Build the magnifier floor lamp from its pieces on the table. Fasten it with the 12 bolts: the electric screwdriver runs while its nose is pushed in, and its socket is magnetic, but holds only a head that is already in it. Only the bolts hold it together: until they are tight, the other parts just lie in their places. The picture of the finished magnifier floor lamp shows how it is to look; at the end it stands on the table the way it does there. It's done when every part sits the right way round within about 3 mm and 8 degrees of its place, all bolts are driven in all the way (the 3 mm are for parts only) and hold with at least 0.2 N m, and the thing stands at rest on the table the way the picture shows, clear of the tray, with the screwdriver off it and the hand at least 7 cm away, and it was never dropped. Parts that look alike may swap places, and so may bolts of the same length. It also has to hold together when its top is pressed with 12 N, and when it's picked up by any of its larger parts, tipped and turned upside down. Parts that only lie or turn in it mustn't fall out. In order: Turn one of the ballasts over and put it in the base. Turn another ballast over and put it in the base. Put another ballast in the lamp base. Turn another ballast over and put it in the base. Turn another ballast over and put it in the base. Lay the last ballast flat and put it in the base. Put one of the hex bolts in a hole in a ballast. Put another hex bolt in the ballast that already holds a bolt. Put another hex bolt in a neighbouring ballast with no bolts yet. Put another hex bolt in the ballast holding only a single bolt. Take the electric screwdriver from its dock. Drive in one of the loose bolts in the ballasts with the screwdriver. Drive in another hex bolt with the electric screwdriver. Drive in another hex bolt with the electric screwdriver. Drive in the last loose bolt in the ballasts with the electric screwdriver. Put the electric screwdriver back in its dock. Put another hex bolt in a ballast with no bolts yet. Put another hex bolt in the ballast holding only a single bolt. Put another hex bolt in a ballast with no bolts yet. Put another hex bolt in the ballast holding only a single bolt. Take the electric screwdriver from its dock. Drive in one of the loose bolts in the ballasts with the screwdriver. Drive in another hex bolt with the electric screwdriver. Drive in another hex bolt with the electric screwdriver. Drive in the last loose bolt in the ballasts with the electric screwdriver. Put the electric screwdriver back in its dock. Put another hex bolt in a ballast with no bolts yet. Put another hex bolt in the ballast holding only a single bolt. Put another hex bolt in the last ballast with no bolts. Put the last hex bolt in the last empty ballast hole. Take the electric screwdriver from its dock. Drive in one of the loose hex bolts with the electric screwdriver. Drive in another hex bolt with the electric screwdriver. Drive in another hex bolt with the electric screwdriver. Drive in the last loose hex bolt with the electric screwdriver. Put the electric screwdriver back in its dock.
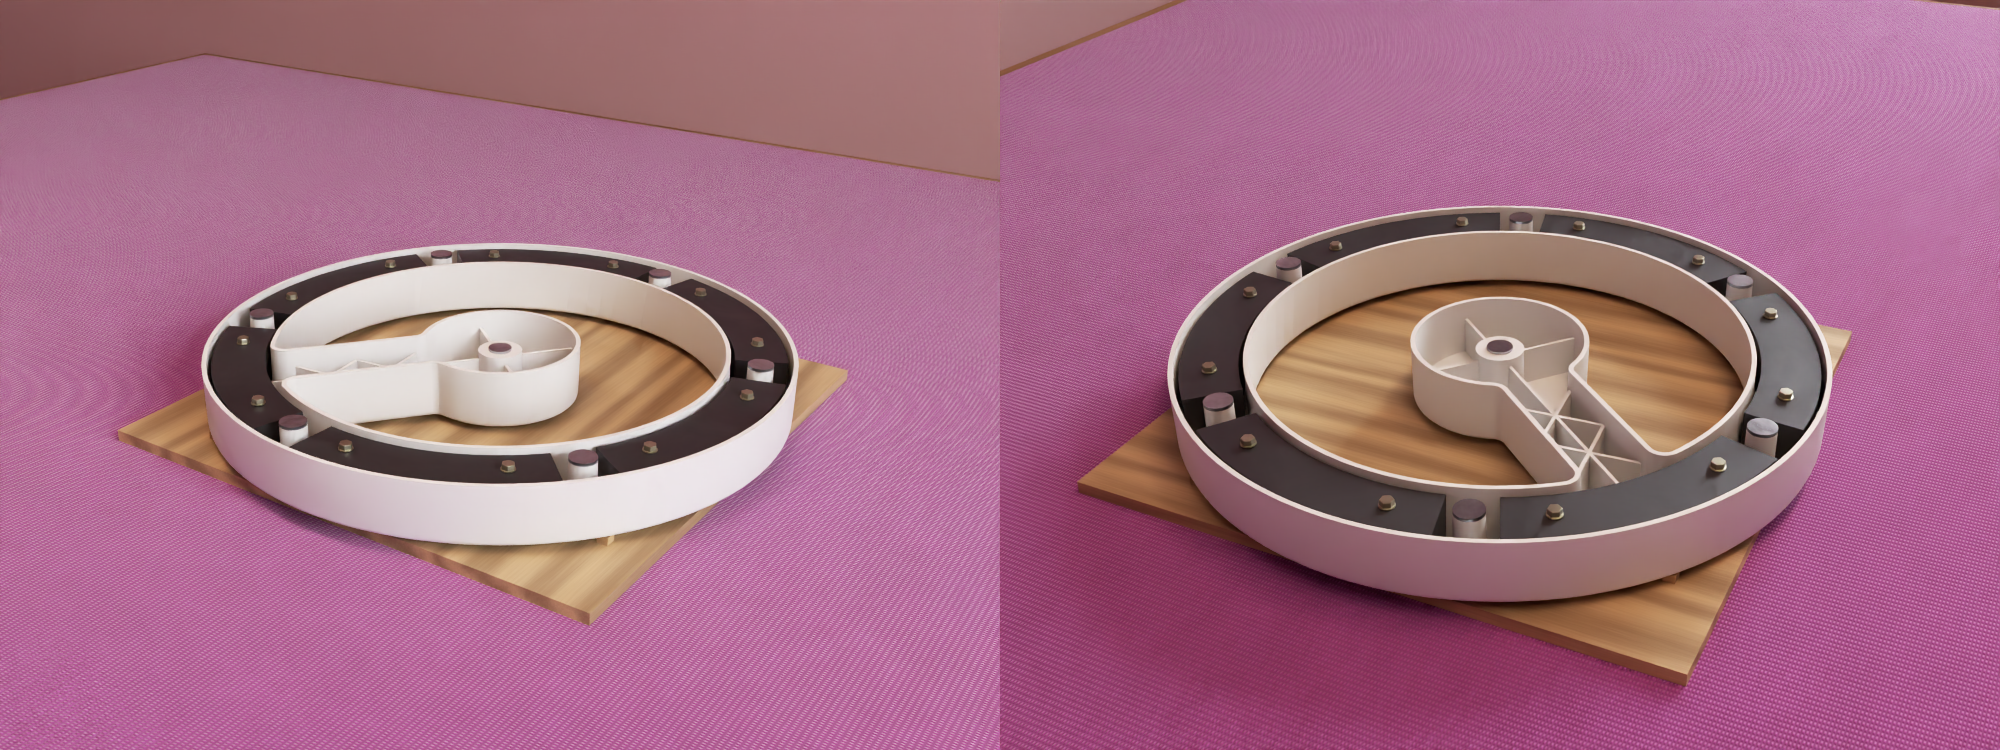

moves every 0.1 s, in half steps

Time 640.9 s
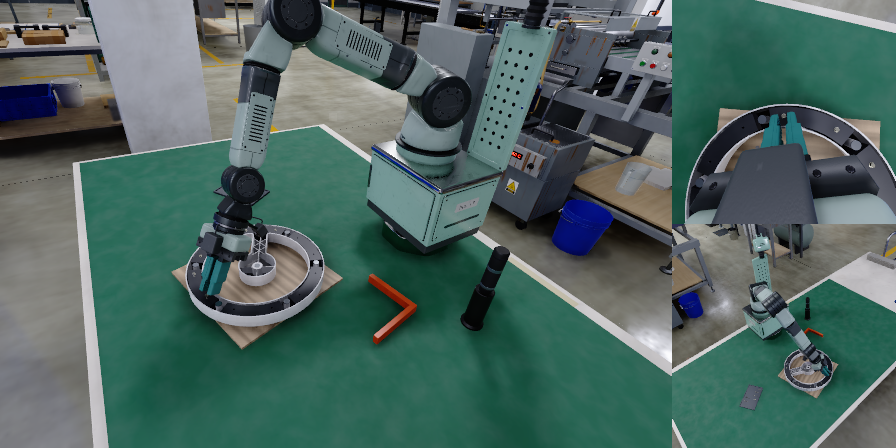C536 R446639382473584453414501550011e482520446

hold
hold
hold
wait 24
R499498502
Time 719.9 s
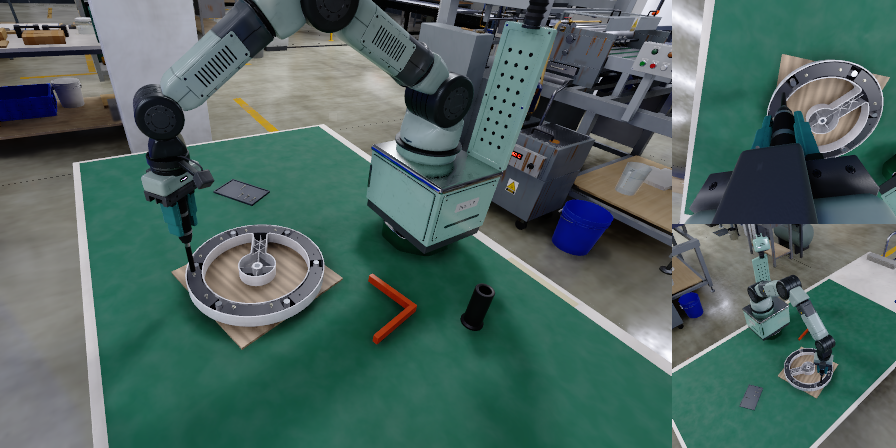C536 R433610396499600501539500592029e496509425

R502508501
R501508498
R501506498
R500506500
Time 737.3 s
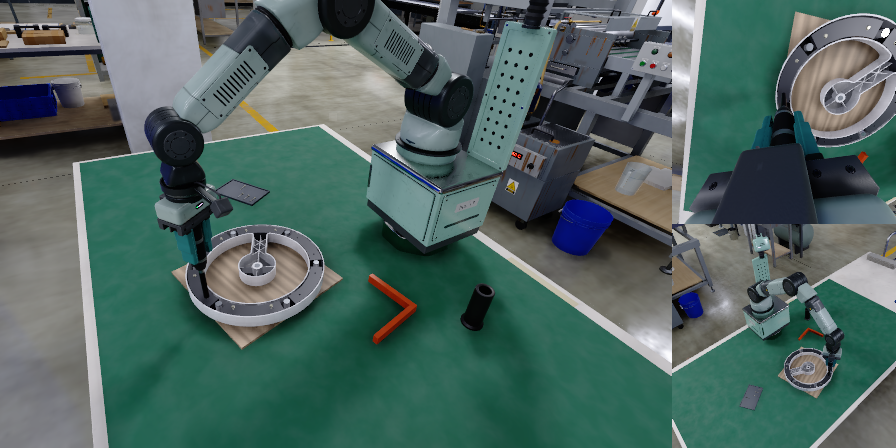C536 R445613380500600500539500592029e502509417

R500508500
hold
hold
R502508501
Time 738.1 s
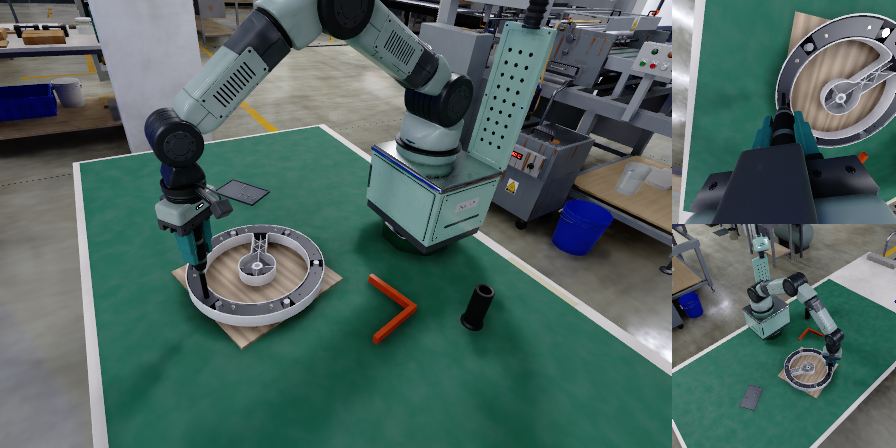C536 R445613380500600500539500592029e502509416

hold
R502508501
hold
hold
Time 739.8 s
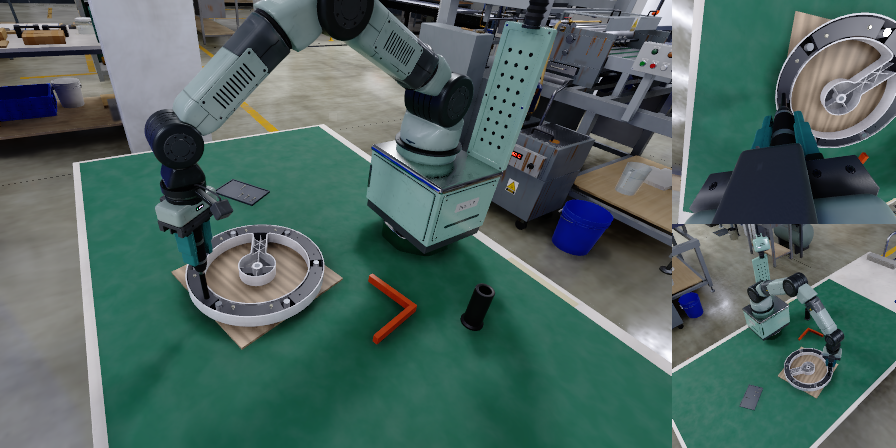C536 R444614380500600500539500592029e501510416

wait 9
R502506501
R502500501
R502492501
R504484501
R517476500
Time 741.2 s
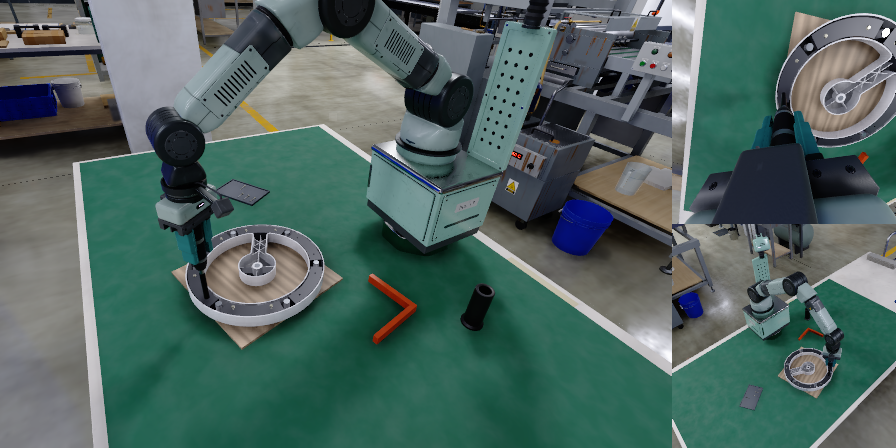C536 R445613380499600500539500592029e502508417

R533474497
R554484492
R572492488e534462500
R582496485
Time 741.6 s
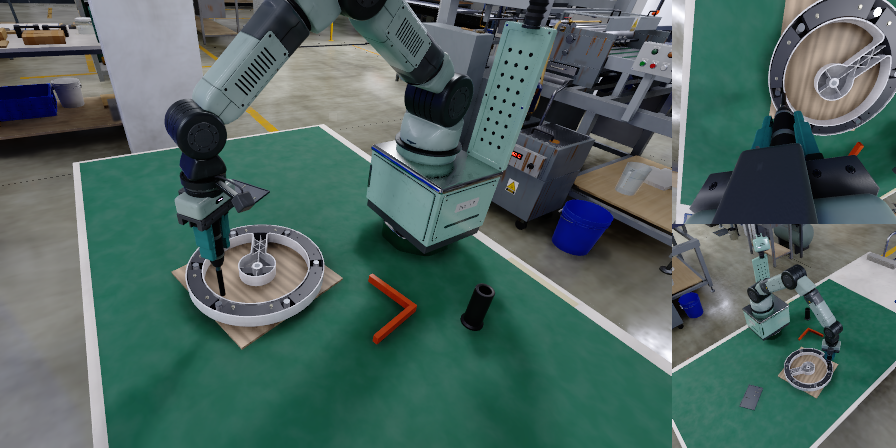C536 R455609379500600500539500592029e508501417

R584496486
R581498487
R579498488
R560498492
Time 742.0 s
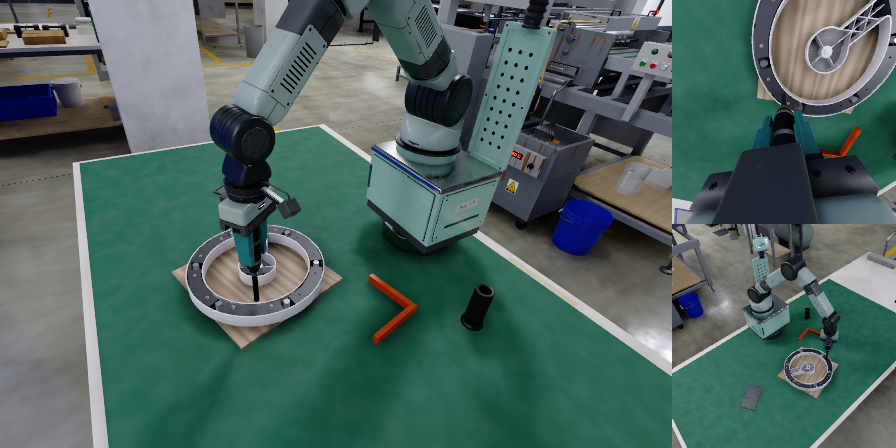C536 R473609376500600500539500592029e517494415

R540498495
R520498497
hold
R500498500
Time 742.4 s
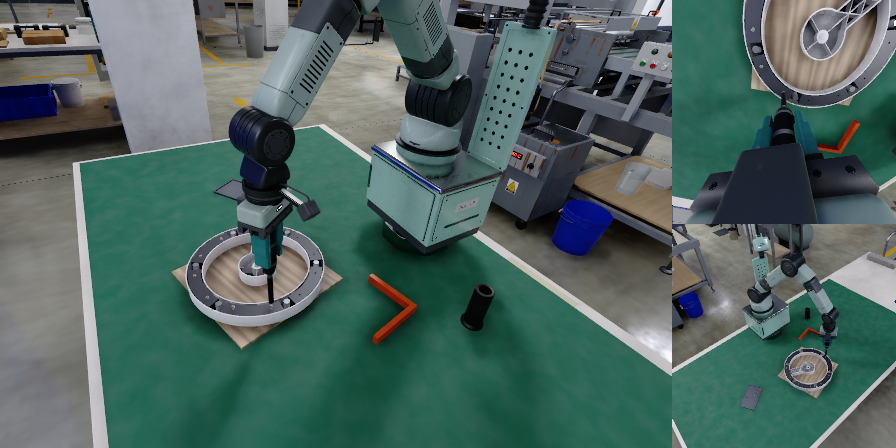C536 R478609375500600500539500592029e520493415

hold
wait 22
R500502500
R500506500
R499510502
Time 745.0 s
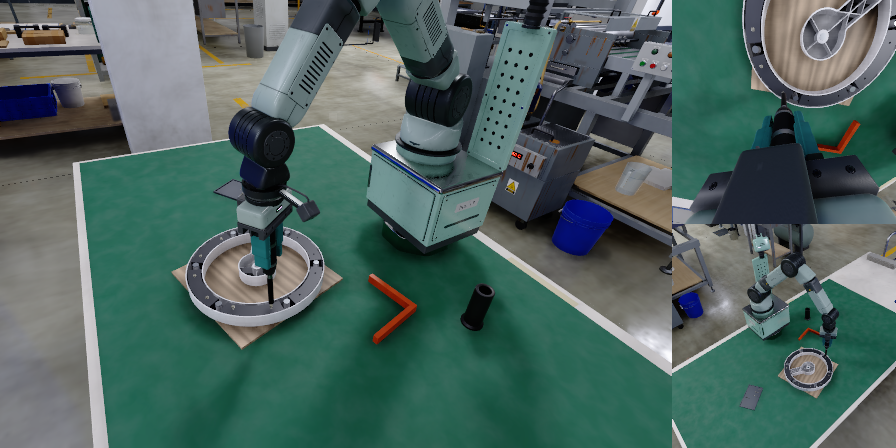C536 R478610375500600500539500592029e520493415

R499510502
R502508501
R502506501
R502506501
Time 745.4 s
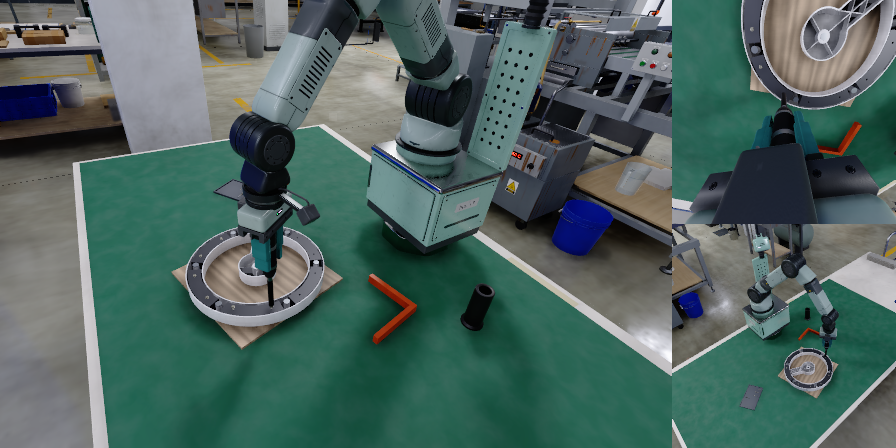C536 R478611375500600500539500592029e519494414

R500508500
hold
R499506502
hold
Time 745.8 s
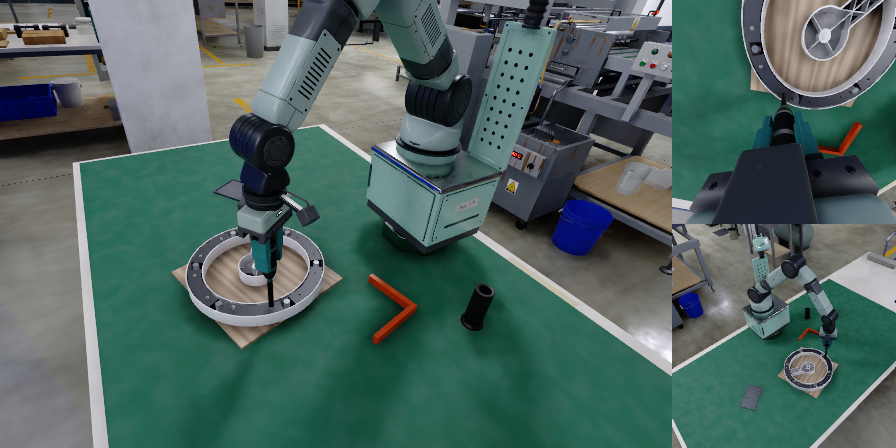C536 R478612375500600500539500592029e519494414

R499506502
hold
R502506501
hold
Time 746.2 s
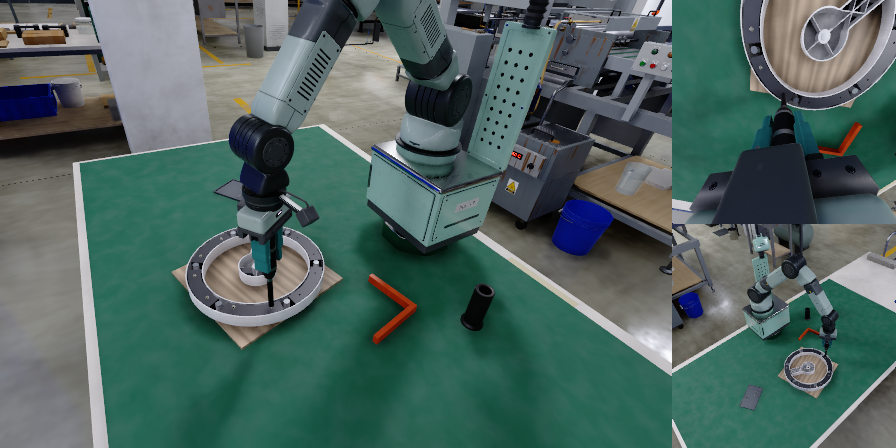C536 R478612375500600500539500592029e519494414

hold
hold
R500506500
hold
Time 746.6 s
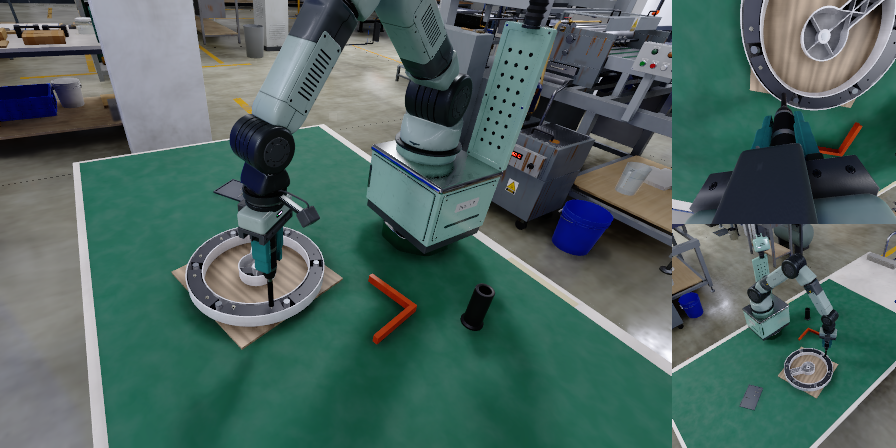C536 R478612375500600500539500592029e519494414

hold
hold
R501508503
hold
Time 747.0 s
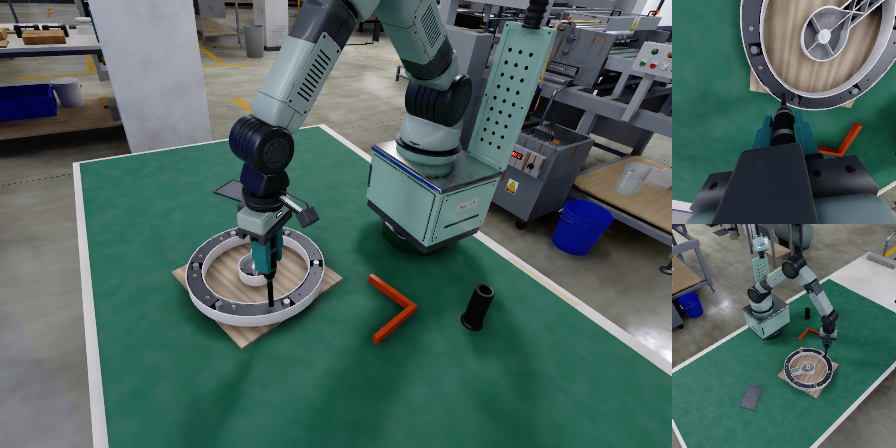C536 R478612375500600500539500592029e519494414

hold
hold
hold
hold
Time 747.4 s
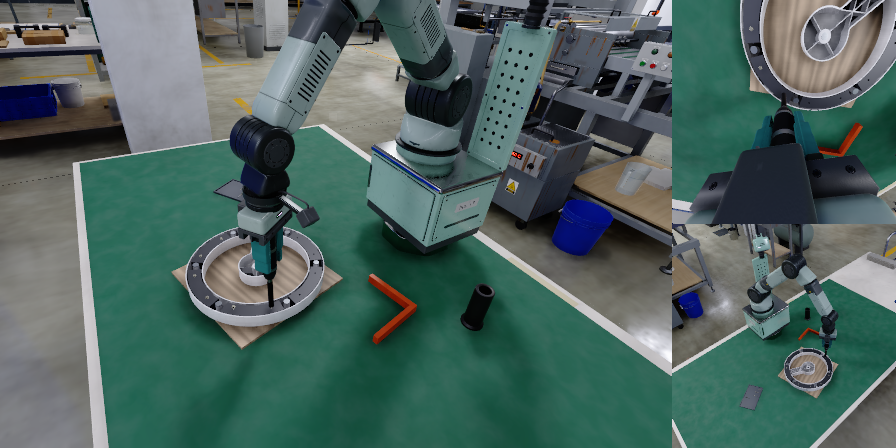C536 R478612375500600500539500592029e519494414

hold
hold
hold
hold
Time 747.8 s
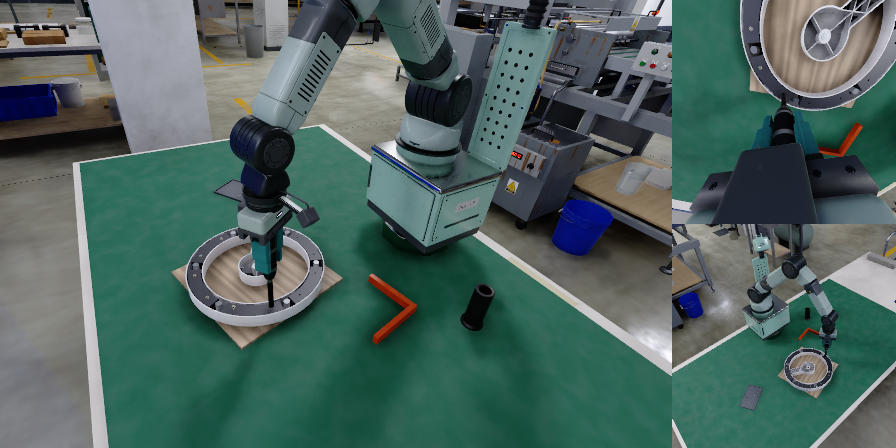C536 R478612375500600500539500592029e519494414

hold
hold
hold
hold
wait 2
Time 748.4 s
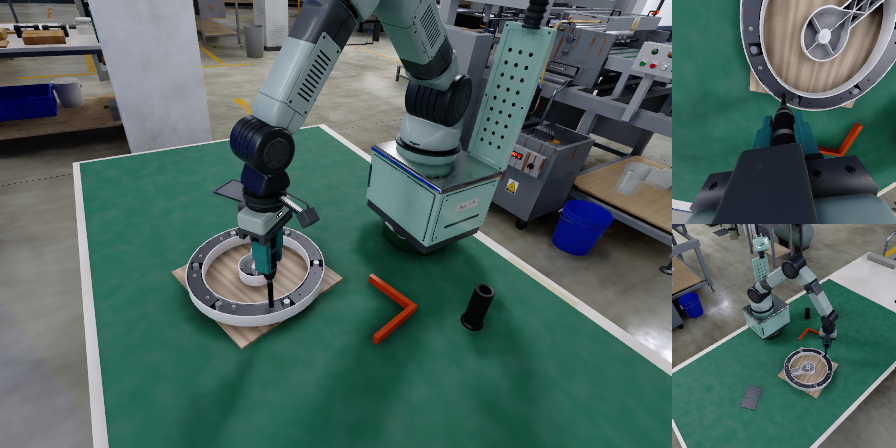C536 R478613375500600500539500592029e519494414

hold
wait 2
R500506500
R500508500
hold
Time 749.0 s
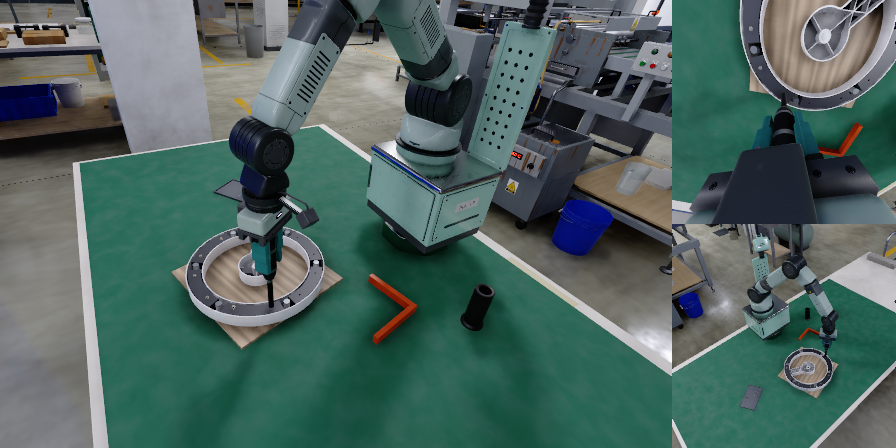C536 R478613375500600500539500592029e519495414

R502508501
hold
hold
R500508500
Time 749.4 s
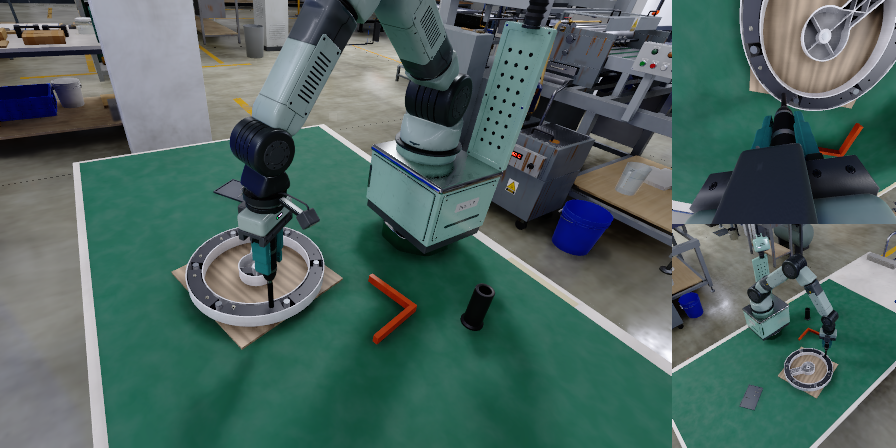C536 R478613375500600500539500592029e519495414

hold
hold
hold
hold
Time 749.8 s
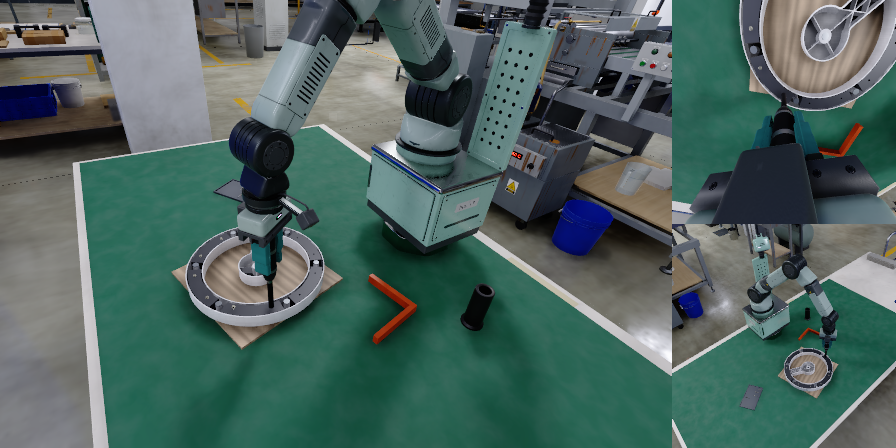C536 R478613375500600500539500592029e519495413

hold
R502508501
hold
hold
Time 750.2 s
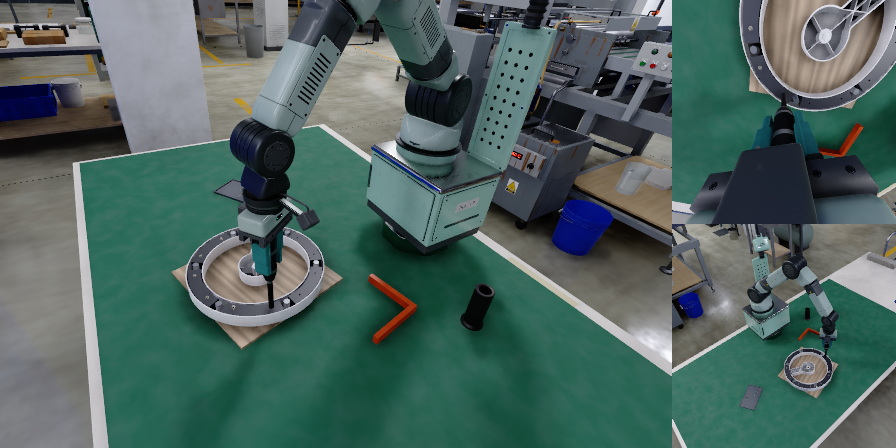C536 R478613375500600500539500592029e519495413

hold
hold
hold
R501508503
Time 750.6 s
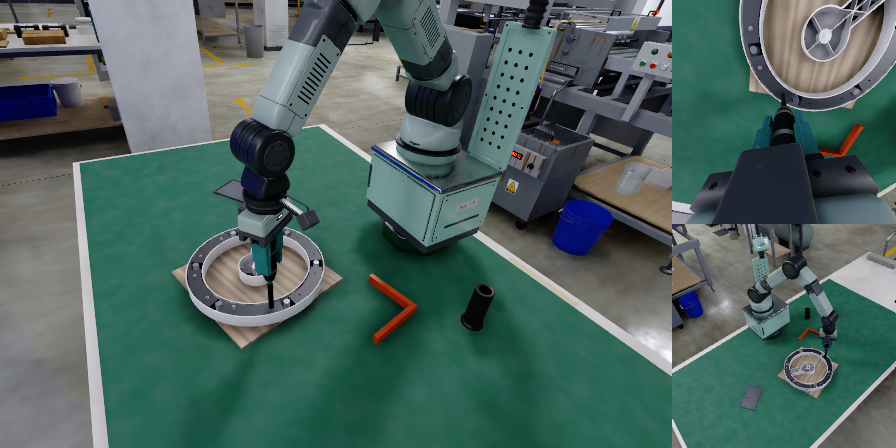C536 R478613375500600500539500592029e519495413

hold
hold
hold
R500508500
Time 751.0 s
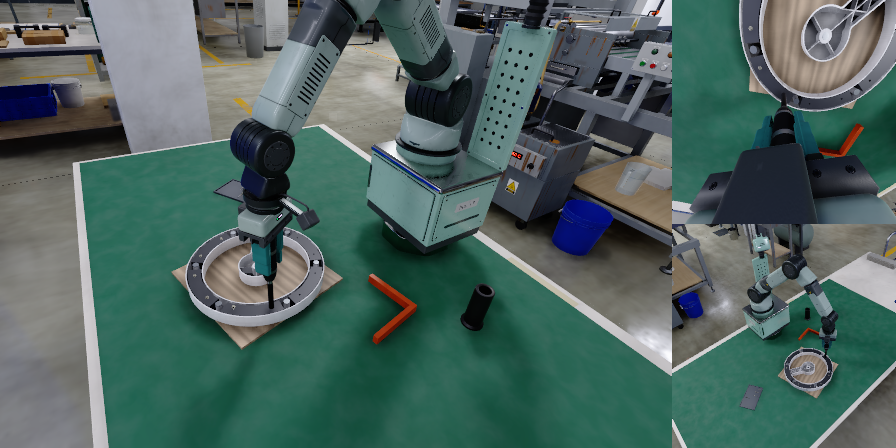C536 R478614375500600500539500592029e518495414

hold
hold
hold
R502508501
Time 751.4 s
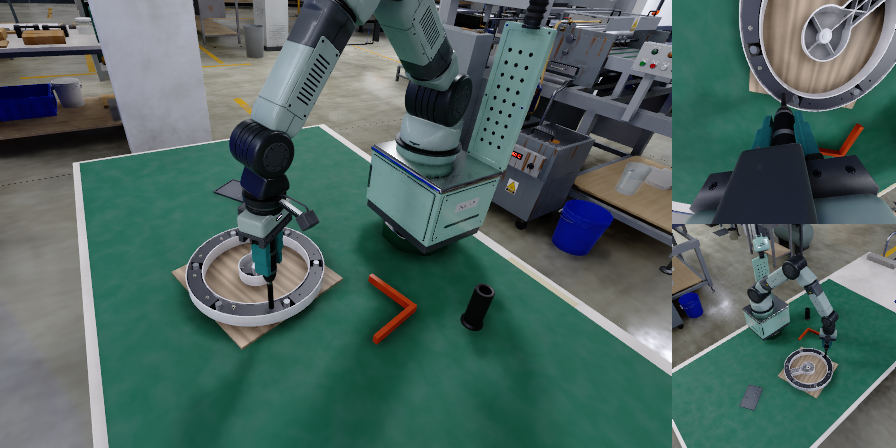C536 R478614375500600500539500592029e518495413

hold
hold
hold
hold
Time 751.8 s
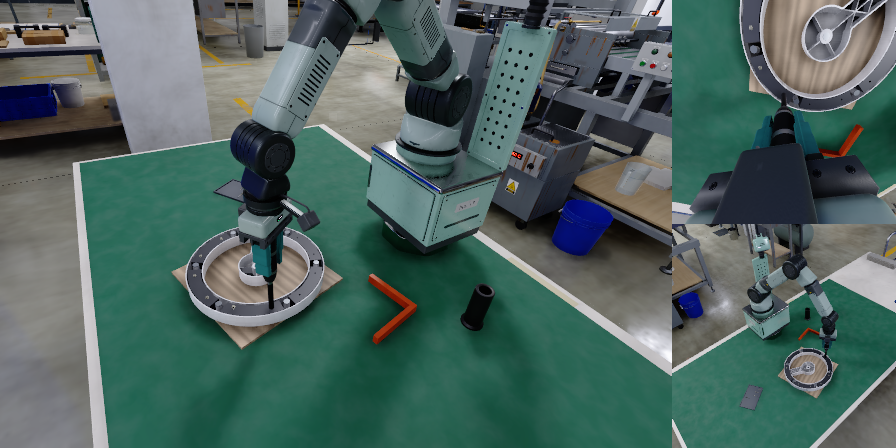C536 R478614375500600500539500592029e518495413

hold
hold
hold
hold
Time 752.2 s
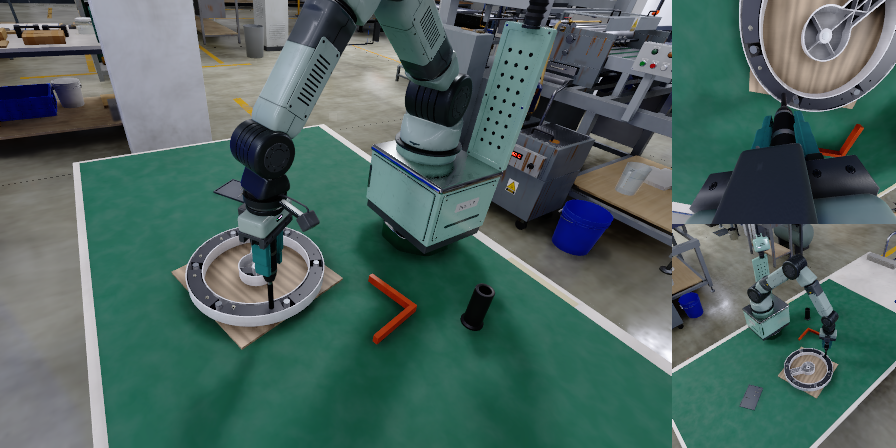C536 R478614375500600500539500592029e518495413

hold
hold
hold
hold
